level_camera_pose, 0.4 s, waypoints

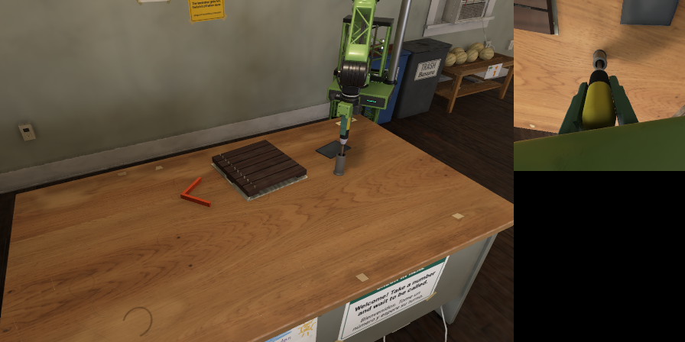R 347 679 1281, 0 100 1, 56 0 83, 33. Base. Camera 876, 0 56 83, 100 1 0
R587670570500600501556500583033 B500500500

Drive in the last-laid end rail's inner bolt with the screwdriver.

R586654570500600501556500583000
